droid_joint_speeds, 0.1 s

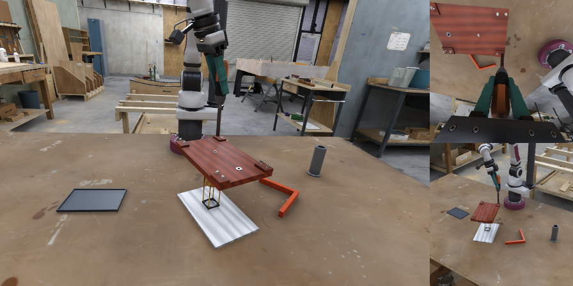R joints 3 7 98 -13 102 -150, 310 60 314, -14 33 -93, -93 -36 1, 29. Camera 910 -54 407, -91 16 -38, 15 99 7

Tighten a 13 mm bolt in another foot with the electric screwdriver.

[0.00, -0.01, 0.00, 0.00, 0.01, 0.00, 1.00]
